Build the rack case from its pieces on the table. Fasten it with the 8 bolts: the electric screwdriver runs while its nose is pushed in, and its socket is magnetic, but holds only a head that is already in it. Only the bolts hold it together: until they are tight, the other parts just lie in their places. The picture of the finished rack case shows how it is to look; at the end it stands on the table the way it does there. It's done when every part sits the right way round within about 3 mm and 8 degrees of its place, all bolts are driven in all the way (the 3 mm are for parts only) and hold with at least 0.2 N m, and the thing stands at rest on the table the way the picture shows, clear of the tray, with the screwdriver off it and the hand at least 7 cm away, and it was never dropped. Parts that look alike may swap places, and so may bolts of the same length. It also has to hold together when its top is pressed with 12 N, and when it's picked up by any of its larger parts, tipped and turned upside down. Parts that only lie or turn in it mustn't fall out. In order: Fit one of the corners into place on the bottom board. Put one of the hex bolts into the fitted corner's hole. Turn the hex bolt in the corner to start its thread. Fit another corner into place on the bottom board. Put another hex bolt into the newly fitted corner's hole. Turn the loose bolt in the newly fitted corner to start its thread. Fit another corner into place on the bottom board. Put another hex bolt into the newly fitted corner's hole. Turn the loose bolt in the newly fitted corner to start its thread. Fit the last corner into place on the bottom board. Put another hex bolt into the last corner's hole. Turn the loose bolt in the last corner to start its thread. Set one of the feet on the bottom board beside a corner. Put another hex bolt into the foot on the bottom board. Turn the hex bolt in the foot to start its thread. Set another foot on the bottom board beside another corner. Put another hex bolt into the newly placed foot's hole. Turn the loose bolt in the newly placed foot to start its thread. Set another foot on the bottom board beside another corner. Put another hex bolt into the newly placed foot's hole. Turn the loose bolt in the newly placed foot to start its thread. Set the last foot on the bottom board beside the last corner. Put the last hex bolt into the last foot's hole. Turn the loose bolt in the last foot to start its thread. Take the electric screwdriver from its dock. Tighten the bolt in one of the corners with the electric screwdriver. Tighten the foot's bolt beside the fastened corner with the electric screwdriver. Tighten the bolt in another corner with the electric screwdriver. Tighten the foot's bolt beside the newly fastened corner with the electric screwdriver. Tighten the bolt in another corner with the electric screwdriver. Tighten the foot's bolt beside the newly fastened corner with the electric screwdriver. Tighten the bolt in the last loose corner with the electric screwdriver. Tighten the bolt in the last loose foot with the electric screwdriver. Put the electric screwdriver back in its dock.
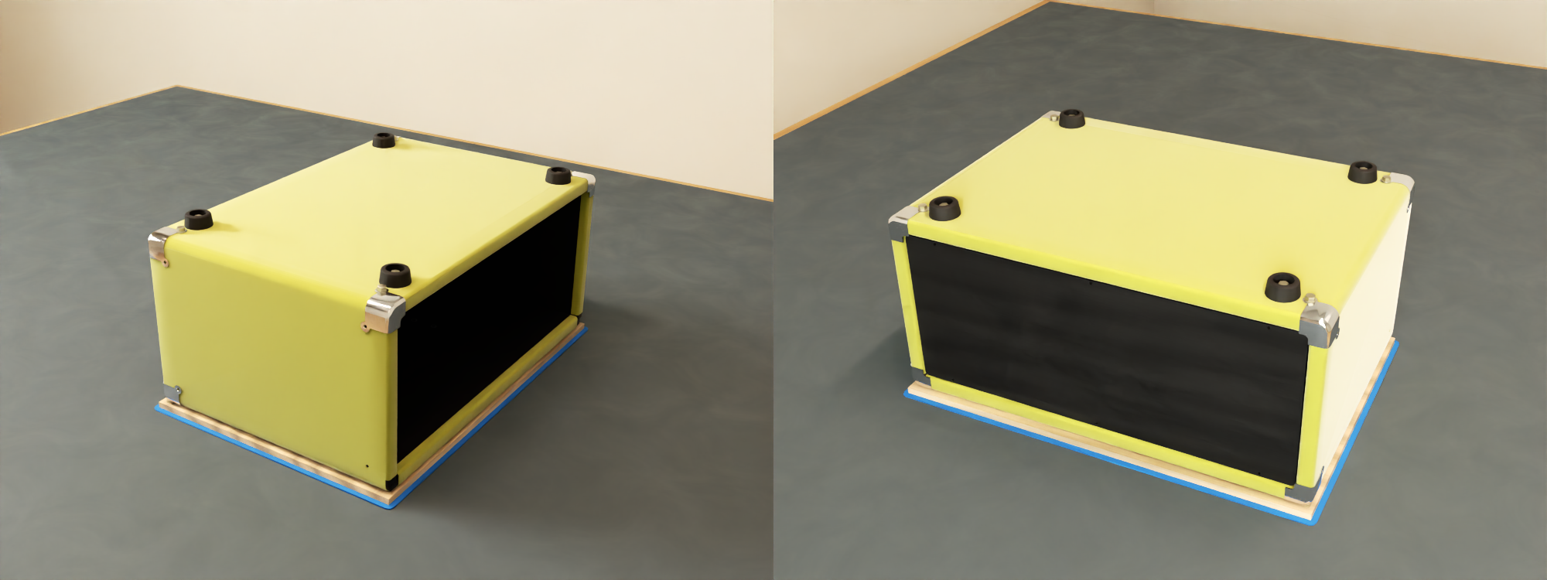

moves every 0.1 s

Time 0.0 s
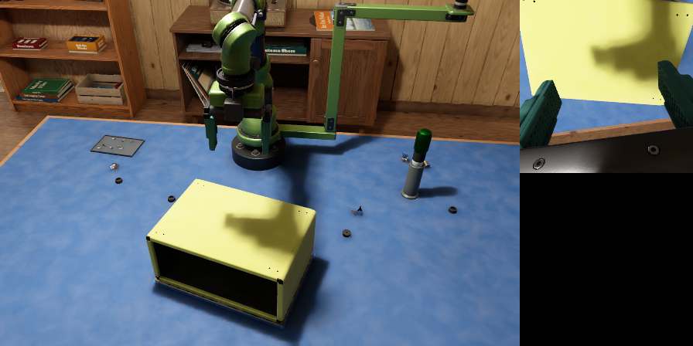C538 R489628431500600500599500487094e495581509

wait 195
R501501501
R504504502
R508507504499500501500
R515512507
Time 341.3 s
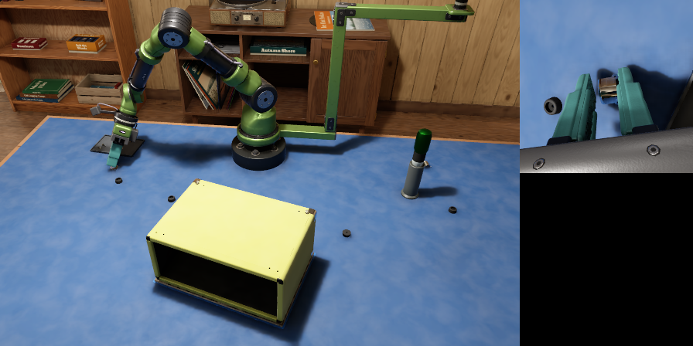C538 R385704522463585462473529592019e448597515

hold
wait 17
R500499500
R500497499
R501493497501496501500
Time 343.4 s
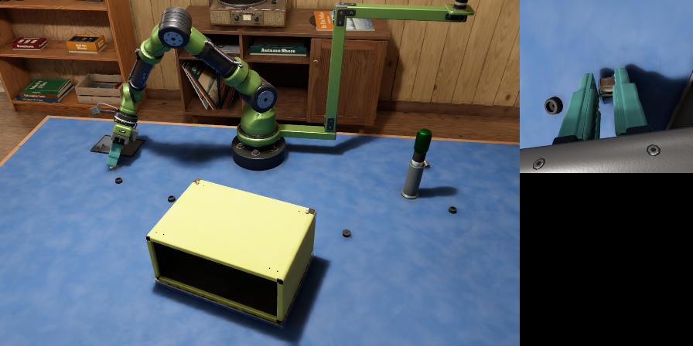C538 R385703522463585462473529592018e449597515

R504488493503491503500
R507485487506483505500
R510486479510473508500
R513488473512464510500
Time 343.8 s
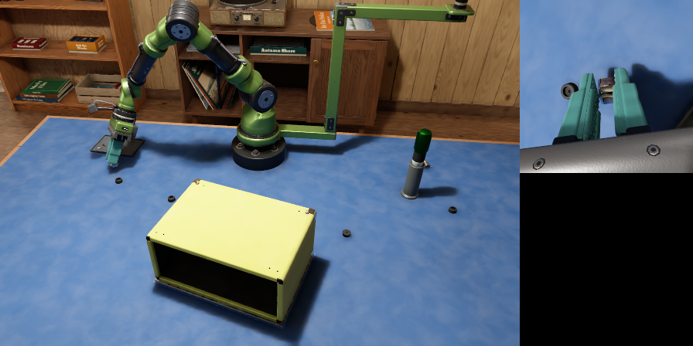C538 R387697517466586461448518584018e455592515

R516489469512459512500
R517489467512456513500
R517489467511455513500
R517490467510455513500
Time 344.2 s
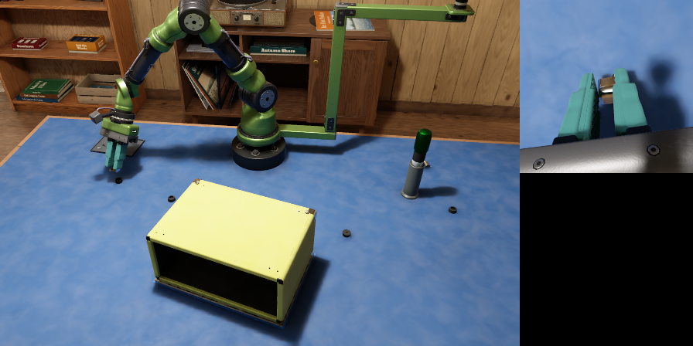C538 R394693503477588458407492535018e462588515

R517491466509455514500
R517491466509455514500
R517491468508455514500
R517491469506454514500
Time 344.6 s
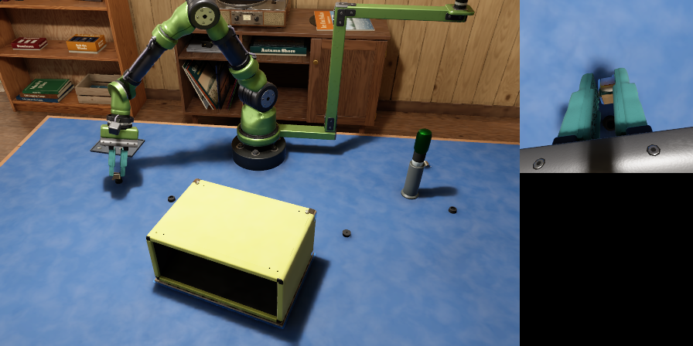C538 R401689488487590458410472466018e467585515

R516489468505454513500
R516489468505454513500
R517490468504454513500
R517491468502454513500
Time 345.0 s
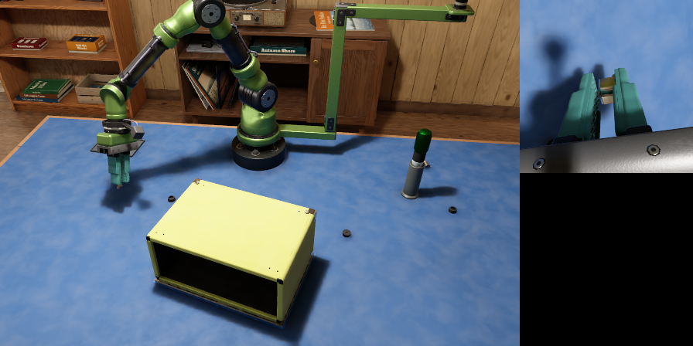C538 R408684474498592460461463416018e469584514

R517490468501454513500
R518490468501454512500
R518490467500454512500
R518490467499454512500
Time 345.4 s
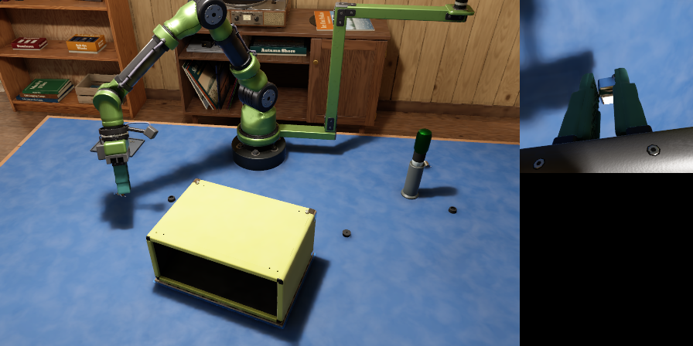C538 R415680460508593464531463412018e469585512

R517490468498453511500
R516490468497453511500
R516491469496453511500
R517491469496453510500
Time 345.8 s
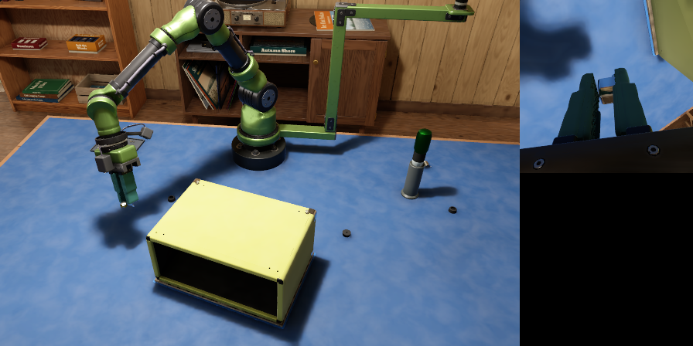C538 R422675445516594469586471457018e467588509

R517489470496453509500
R516489470495453509500
R516489470494453508500
R516490469493453507500
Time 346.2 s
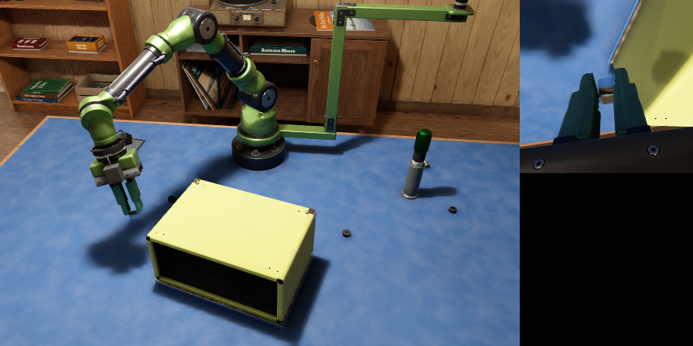C538 R429671432523595478595483526018e463593503

R515491469493453507500
R514493471493456506500
R513495473493460504500
R511498478494468503500
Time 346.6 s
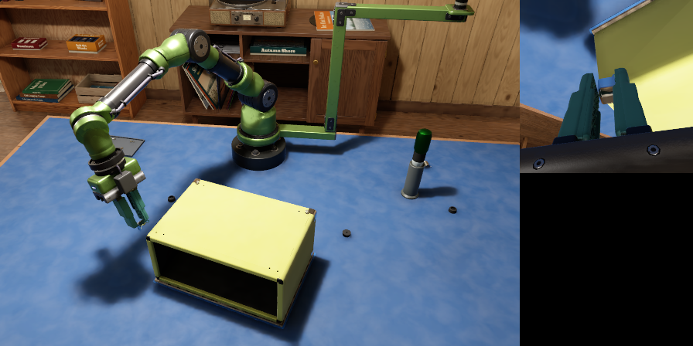C538 R435667419528595485559495581018e459601494

R508501485496478502500
R505503492498487501500
R502504496499494501500
hold
